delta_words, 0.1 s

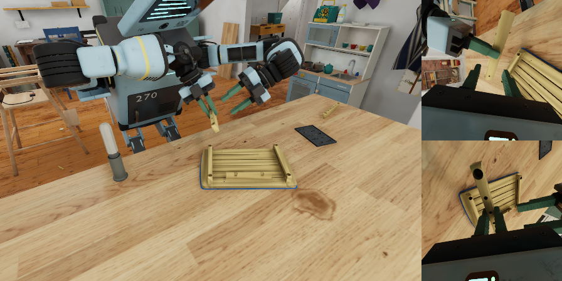R 0 334 683, 49 86 -14, 87 -49 5, 13. L 58 296 666, -81 57 -14, 56 82 10, 47. Base. Camera 506, -1 55 84, 100 1 0

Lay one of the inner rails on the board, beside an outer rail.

R right 7 down 23 near 22 tipnear 1 cw 1 tipleft 8 close 13 L right 38 down 4 away 19 tipaway 1 ccw 3 tipright 1 B500500500
